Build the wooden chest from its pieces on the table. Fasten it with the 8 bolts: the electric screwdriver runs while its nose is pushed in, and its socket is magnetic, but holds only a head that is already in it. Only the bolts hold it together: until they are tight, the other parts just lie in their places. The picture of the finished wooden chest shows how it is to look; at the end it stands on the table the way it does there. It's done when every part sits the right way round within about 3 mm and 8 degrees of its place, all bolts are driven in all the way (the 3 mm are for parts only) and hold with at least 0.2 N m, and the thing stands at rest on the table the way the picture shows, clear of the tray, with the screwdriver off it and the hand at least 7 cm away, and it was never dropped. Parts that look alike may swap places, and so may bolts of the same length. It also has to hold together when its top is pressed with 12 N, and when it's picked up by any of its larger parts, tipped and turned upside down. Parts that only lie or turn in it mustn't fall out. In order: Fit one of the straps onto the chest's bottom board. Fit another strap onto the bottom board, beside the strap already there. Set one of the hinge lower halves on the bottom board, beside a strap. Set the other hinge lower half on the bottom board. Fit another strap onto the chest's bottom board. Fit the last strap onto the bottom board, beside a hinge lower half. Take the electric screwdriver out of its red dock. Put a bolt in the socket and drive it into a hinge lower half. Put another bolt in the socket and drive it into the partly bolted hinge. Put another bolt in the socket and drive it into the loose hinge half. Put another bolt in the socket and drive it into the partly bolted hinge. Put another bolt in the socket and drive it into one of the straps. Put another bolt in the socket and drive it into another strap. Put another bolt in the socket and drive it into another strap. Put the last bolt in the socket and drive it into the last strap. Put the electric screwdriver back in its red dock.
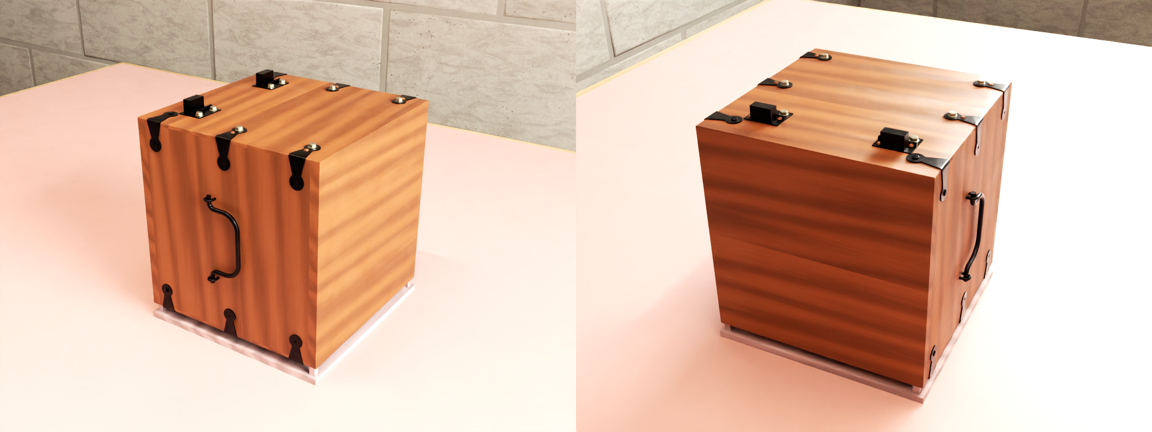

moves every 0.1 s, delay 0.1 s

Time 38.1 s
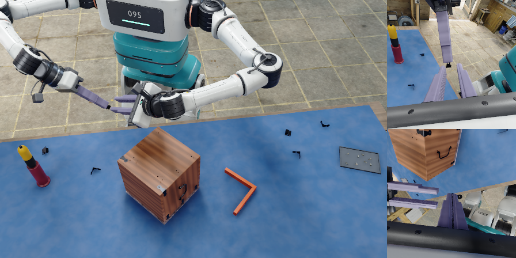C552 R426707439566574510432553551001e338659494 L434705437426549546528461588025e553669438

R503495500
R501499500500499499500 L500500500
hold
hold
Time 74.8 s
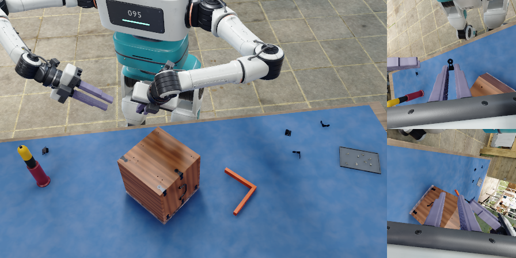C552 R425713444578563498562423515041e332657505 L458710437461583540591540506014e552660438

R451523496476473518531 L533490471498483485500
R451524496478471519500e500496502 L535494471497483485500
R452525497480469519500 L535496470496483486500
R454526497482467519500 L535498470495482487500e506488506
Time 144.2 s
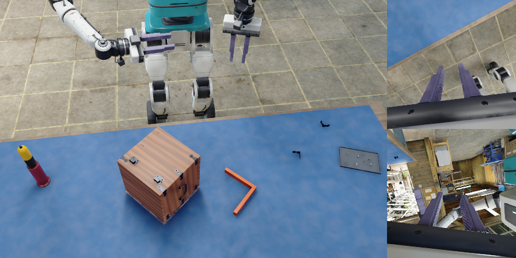C552 R477708527594508533471468590042e367682558 L541713503501600498402501518034e585648564

R478501498500505500500 L474501487500506500500 B504500509
R486501499 L483501491 B517500519
R503501498500499500500 L502501499500499500500 B530501535
R517500499501496500500 L520502507501496501500 B541502549
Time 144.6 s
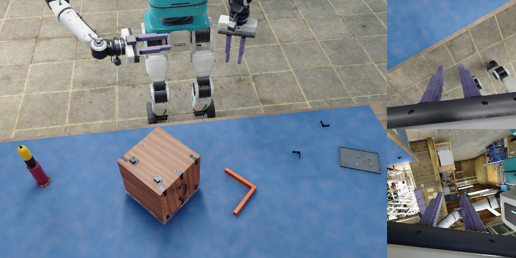C552 R475708523594508533472468590042e364681558 L539713499502600498402502519034e580648563

R521500499501494500500 L526502511500495501500 B549503560
R518501500500495500500 L521501512500495500500e516497515 B553504566
R513500502499496500500e513499490 L514499510500496500500 B554504568
R506500502 L507499506 B552503565
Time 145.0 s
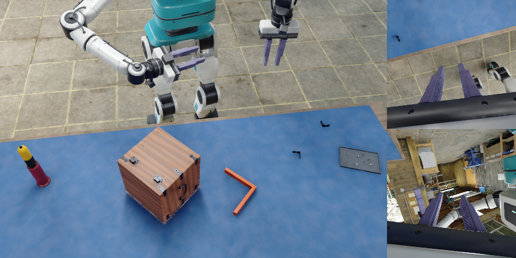C552 R510709504582508556449467580042e391683514 L578714497502600499400502493034e602648569

R500500500500500500500 L500500501 B547502558
R494500499500502500500 L493500495501502500500 B539502548
R488499497500504500500 L488499489501503500500 B527501534
R484499495500505500500 L484499484500505500500 B514501518
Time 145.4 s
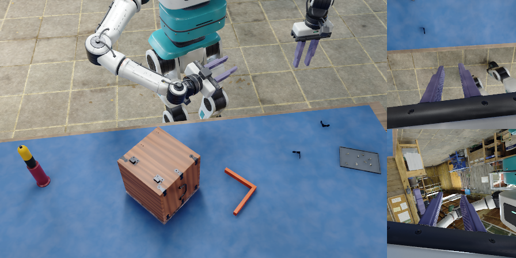C552 R535709491572508569437468570042e420682479 L603714495501600500403501477034e617647572

R479499494500506500500 L480499481500506499500
R480499494500506500500 L480499481500506499500
R485500495500505500500 L485499486499504500500
R493500497 L493500492499502500500
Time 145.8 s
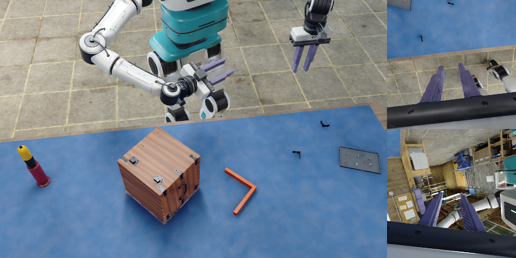C552 R529708488577508564442468574042e416681478 L598714488501600500401501483034e613648563

hold
L500500499
hold
hold
hold
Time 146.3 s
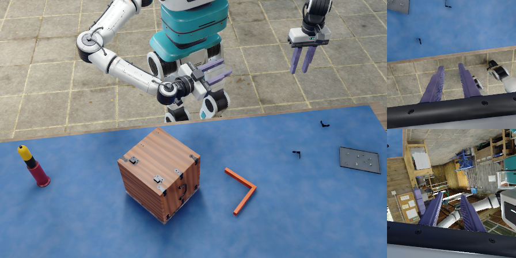C552 R528708487577508563442467575042e413680479 L597714486501600499401501484034e612648562

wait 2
B500500499
R498500499 L498500498 B503500493
R494500498500502500500 L494500494500502500500 B508500482
R489501495500504500500 L488501488500504500500 B514500470
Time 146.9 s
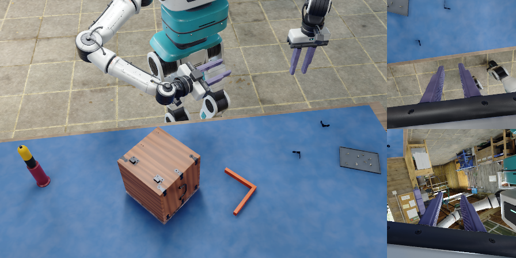C552 R527708486578508561444467576042e413680479 L595713483501600499401501486034e612648560

R484501495500504500500 L483501485500504500500 B519499459
R483500496500504500500 L482500485500504500500 B523499450
R484499497500504500500 L482500486500505500500 B527499441
R486500498500504500500 L484500489500505500500 B530498434
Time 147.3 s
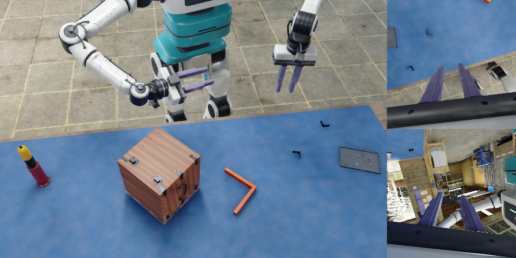C552 R510708474589509544461468586042e398679488 L576714457501600499400501506034e605648534

R488501499501504499500 L486500491500503499500 B532498429
R490500500500503499500 L487500494500502499500 B533498426
R493500501500501500500 L491500497499502500500 B534497425
R496500501 L495500498 B534497426
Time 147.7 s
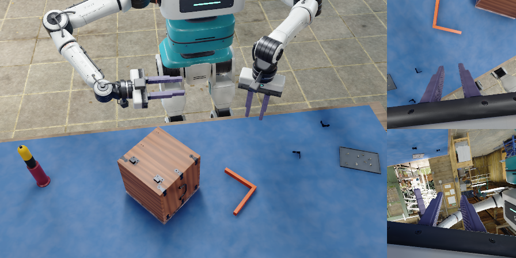C552 R486708461598508518486468594042e381677504 L545714428501600499406501533034e590649496

B532498428
R502500500 L502500500 B530498432
R505499499500499500500 L507499502500499500500 B528498439
R508500497500498500500 L511500501500498500500 B524499447
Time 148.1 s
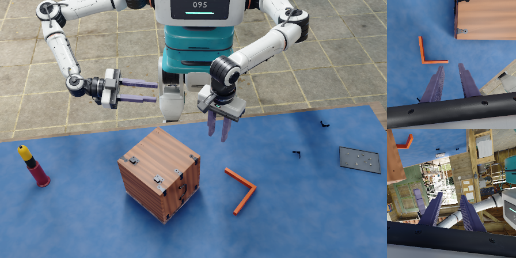C552 R464708454600508497506467594042e371677519 L515714408500600498415501553034e573649464

R510500496500497500500 L515500500500497500500 B520499456
R512499496500496500500 L518499501500496500500 B515500466
R513500494500496500500 L520499501500496500500 B510500478
R516500493500496500500 L523500501500495501500 B504500490
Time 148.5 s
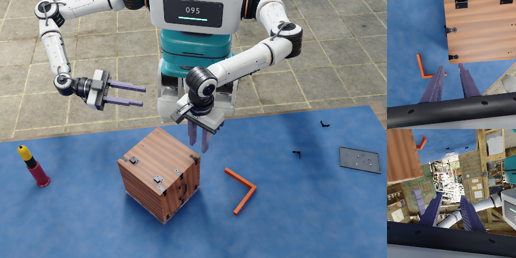C552 R456709449599508489513467594042e368678524 L503714399501600499420501559034e564649446

R516499493500495500500 L524500501500495501500
R513499495499496500500 L521499501500496500500
R508500496500498500500 L513500501
R504500498500499500500 L505501500500499500500
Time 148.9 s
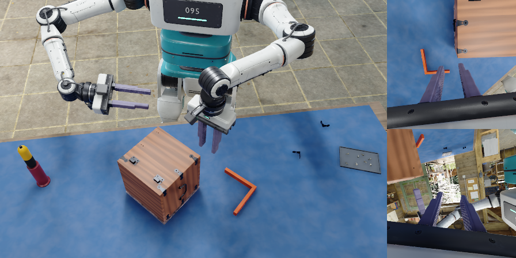C552 R461708446600508495508467594042e370681518 L511713399500600498416501555034e572648445

L501500500
R500500500
hold
R500500499 L501500500
hold
R500500500 L500500500
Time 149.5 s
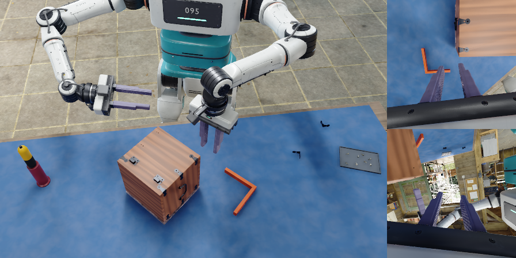C552 R462708446600508495507467594042e371681516 L512714399500600498416501554034e574648445

hold
hold
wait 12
L501500500500501500530
L506502502500505500500
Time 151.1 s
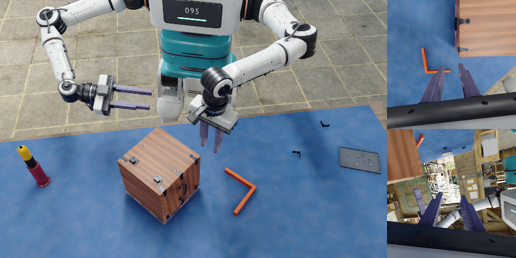C552 R462708446600508495507467594042e371681516 L512714399500600498416501554034e574648445

L513505504500511500500
L525510508500522499500
L536514513501532499500
L543517516501537499500
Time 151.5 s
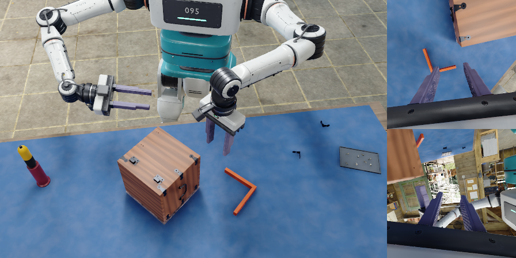C552 R462708446600508495507467594042e371681516 L520717402500600498433502574064e580650446

L545518517501540499500
L545519517501540499500
L545520516502540499500
L546521515502540498500
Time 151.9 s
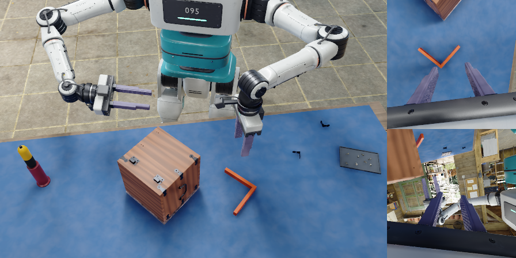C552 R462708446600508495507467594042e371681516 L539725410500600499487501599064e600655453

L545521514502539499500e532508523
L545521515502539499500
L546520516502539499500
L546520517502539499500
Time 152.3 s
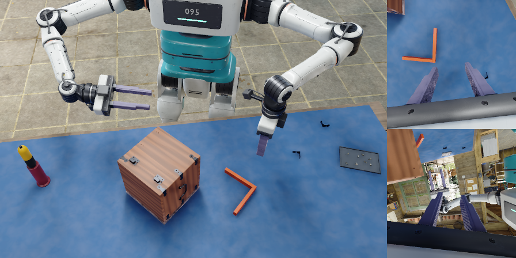C552 R462708446600508495507467594042e370682516 L560735418501600500546499589064e615660463

L545520516502539499500
L544522515502539499500
L543523515503538500500e519505528
L542525516503537500500
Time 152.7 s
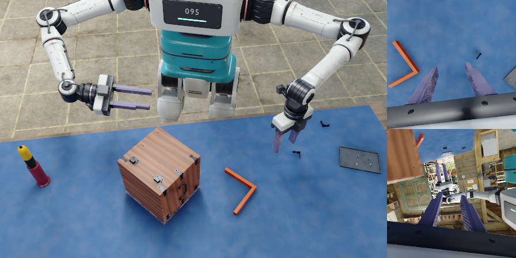C552 R462708446600508495507467594042e370682516 L580744426502600502588497547064e627665477

L541527515502536500500
L538531514502533500500
L533533512502529500500
L521526507501519499500
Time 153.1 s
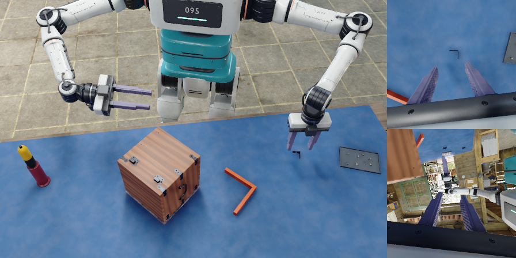C552 R462708446600508495507467594042e371681516 L598757432502600505600498496064e633667489

L508517503500507499500
L501510500
L499505499
L500502499
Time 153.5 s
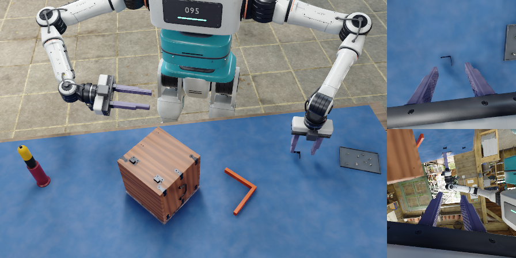C552 R462708446600508495507467594042e371681516 L602764434503600505599497485064e633669490

L500501500
hold
hold
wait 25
L500502500500500500460
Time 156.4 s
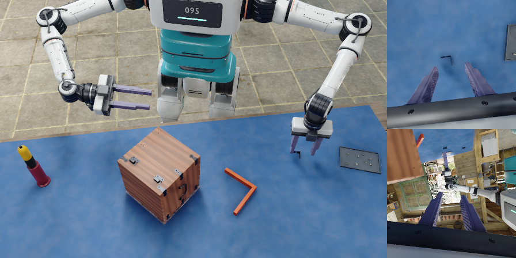C552 R462708446600508495507467594042e371681516 L602765434503600505599497485064e633669490

L501508500500501500460
L501513500500501500460
L501514500500501500460
L501514500500500500479
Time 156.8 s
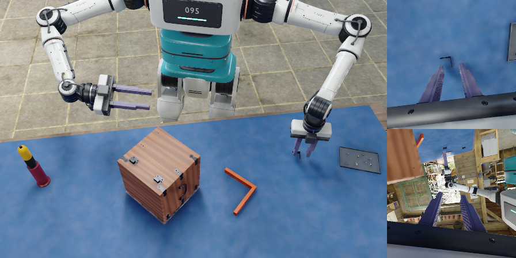C552 R462708446600508495507467594042e371681516 L602768434504600505599497484026e633669489

L501513500
L500510500
L500508500
L500506500
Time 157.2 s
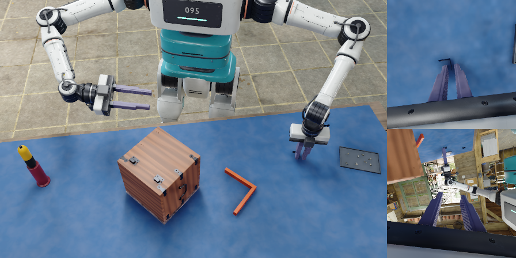C552 R462708446600508495507467594042e371681516 L603774434504600505599497484016e632670487

L500504500
L500502500
hold
hold
L500500500
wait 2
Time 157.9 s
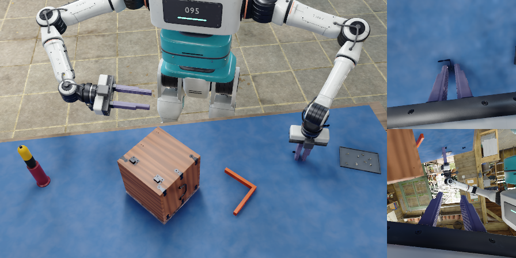C552 R462708446600508495507467594042e371681516 L603775434503600505599497484016e632671486

L500500500500500500484
hold
hold
hold
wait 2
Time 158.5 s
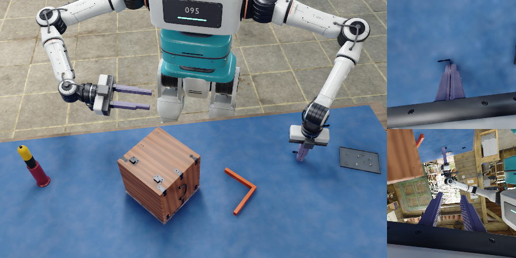C552 R462708446600508495507467594042e371681516 L603775434503600505599497484000e632671486

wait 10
R500500500500500500484
R503499500504500502500 L500498500
R507498499510500504500 L500495500
R516496498520501509500 L498488500500499501500
R525494498532503515500 L495479501500497502500
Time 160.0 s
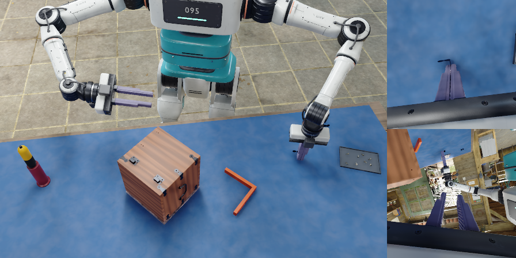C552 R464708445599513496509457590026e371680515 L603774434503600505599497484000e632671487

R530492498538507518500 L488473502502492504500
R531493497539510519500 L476472504504486506500
R531494496539513520500e518456466 L468472505505482508500
R532495497539516522500 L463474507507479510500e498494496
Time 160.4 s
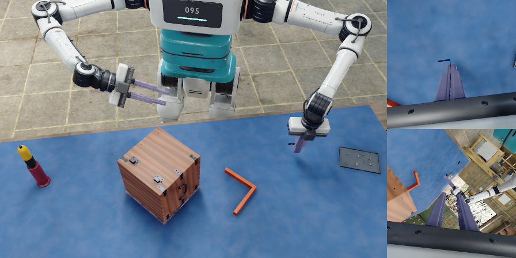C552 R478704444592540501534421552026e374668505 L594762435495600508600505500000e633669489

R534496498538519523500 L460475508509477510500
R536500498536523524500 L456477508510476510500
R538505498533524524500 L454477508512476510500
R538510499526521520500 L454476508513476510500
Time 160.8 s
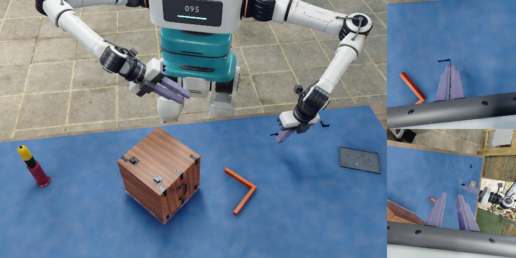C552 R494703443573568507569428490026e389643488 L575750438476596516591517537000e632667487

R532515501517516514500 L454477507514476509500
R520512501508509507500 L454477507516476508500e494496488
R509507500e512499498 L454476506517477508500
R503505501 L454476506518478508500e493497488
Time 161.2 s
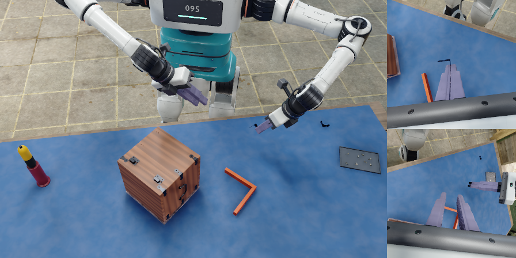C552 R506708443561579510575446462026e410630479 L555739441457587525569514571000e629666482

R502503501e500503501 L454477507519478507500
L455477507520479507500e492496487
Re499503501 L456479509522480507500
L456478507523481506500e491498487
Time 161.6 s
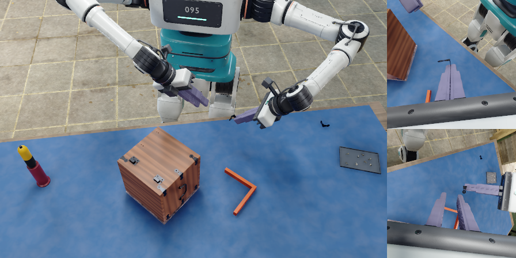C552 R507709443561578510575446462026e411631479 L534728443439573532542495591000e626667476

L458482509523483505500
L464483506519486504500
L472488506516489503500
L481491503511493503500
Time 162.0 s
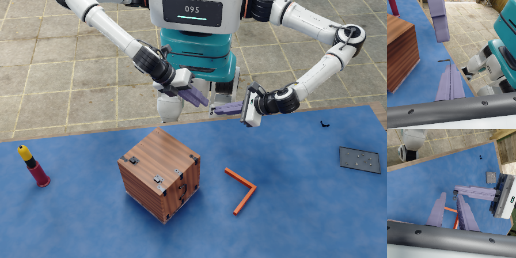C552 R506709443561578510575446462026e411631478 L517720446427557537520467592000e622667470

L489495502506496502500
hold
L499500500
hold
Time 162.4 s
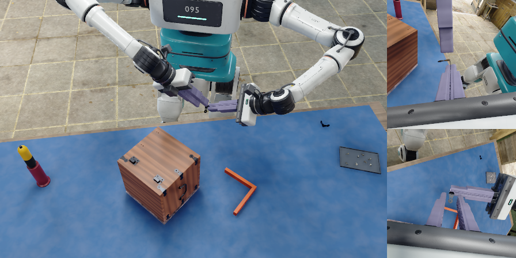C552 R506709443561578510575446462026e411631478 L513718446424553537516460590000e620668469

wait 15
R502502501
R503504501
R505507502
R507509502500500501500
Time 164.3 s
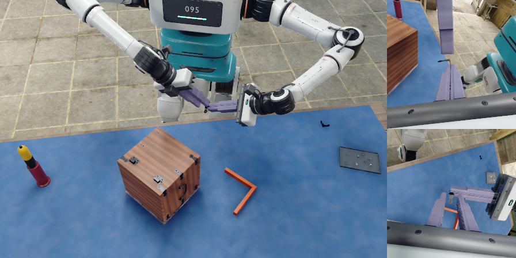C552 R507710443561578510575446462026e411631478 L513718446424553537516460590000e620668469

R506507501
R504504500
R502503500
hold
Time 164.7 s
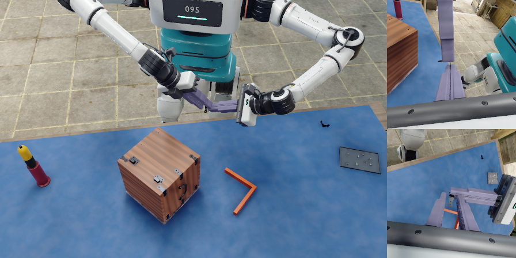C552 R510713444561579510576447462026e414632477 L513718446424553537516460590000e620668469

R500501500
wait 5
R500500500500500500494
hold
hold
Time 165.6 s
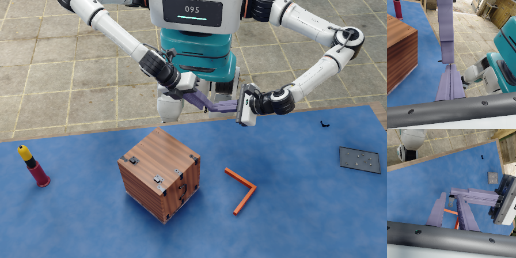C552 R510713444561579510576447462026e414632476 L513718446424553537516460590000e620668469

R500500500500500500494
hold
R500500500500500500495
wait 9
L500500500500500500514
L500500500500500500512
hold
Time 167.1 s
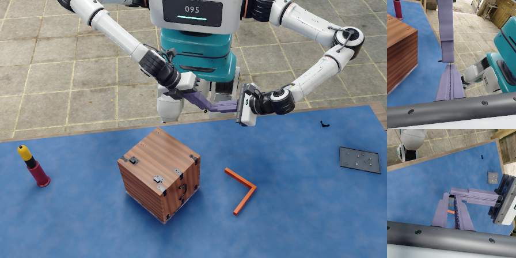C552 R510713444561579510576447462014e414632476 L513719446424553537516460590000e620668469

hold
hold
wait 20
L501499499
L504497498
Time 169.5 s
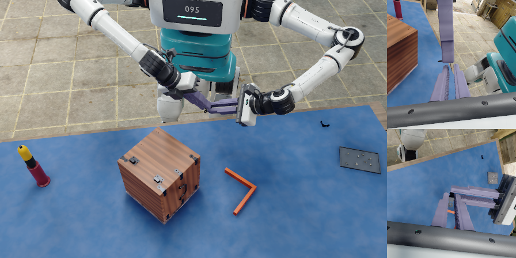C552 R510713444561579510576447462014e414632476 L513718446424553537516460590012e620668469

L508494496
L513491494
L523491494499500498500
L536493496498500496540
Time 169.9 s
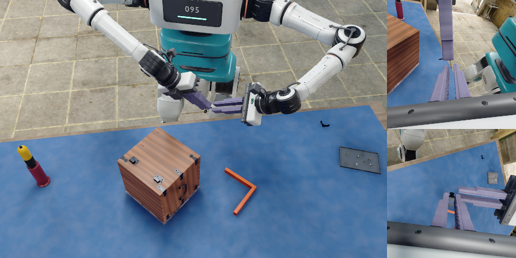C552 R510713444561579510576447462014e414632476 L517715444424553537516460590012e622667470

R493498498497496502500 L545498502497499493540
R482496494491489506500 L549504507496499490540
R470493490485481510500 L550508510495499489540
R460491487481473513500 L550510510495499489540
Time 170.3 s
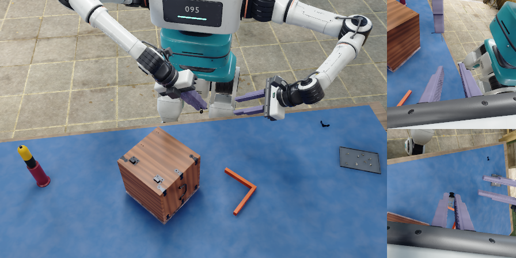C552 R504712442555583509582448477014e413631477 L537716446430564532510464593047e629665481

R454490485481468516500 L549513511495499489538
R452492484482466518500 L548516511495499488500
R451494482484464518500e505490504 L548517512495499488500
R450496481487463519500 L548516514495499488500
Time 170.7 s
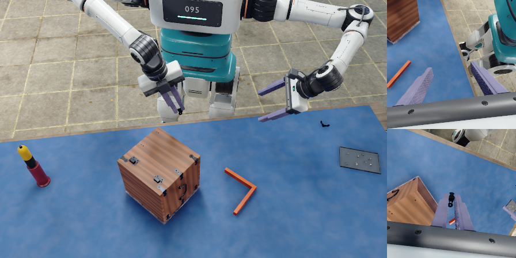C552 R485708435530595504590470533014e413625481 L559722451441577525502471596090e636665497

R455504481491465518500 L548516514495498488500
R463516482494470516500 L547518514495498488500e505505535
R477520487496480511500e508505493 L546518514495499488500
R492514494498492505500 L545516516495499488500e501505535
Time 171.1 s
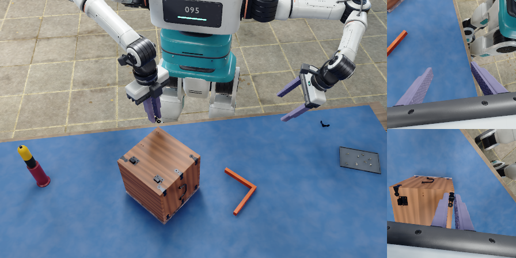C552 R467712428505600500567497574014e415626480 L580730457455588516494479598090e639666513

R499508499 L545517517495498488500
R501505500e501500497 L546520516495498488500
L546520513494498489500e495501534
R501502500e501499498 L546521513494498489500
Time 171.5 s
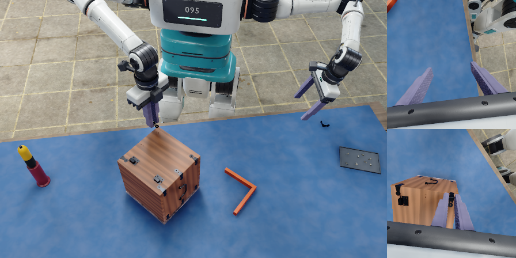C552 R466714426502600499564500577014e416627479 L601738464471596507489489599090e639666529

L545521513495498488500e493504530
L544523513494498488500
L541528512494498490500
L538531512495499490500e494500517
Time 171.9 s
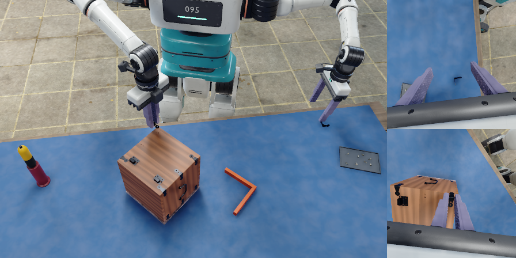C552 R467715427502600499564499577014e416627478 L621749470487599497484501599090e636668543

Re501500500 L526528508497499493500
L511519503499499497500e499503502
L502511499
L500506499
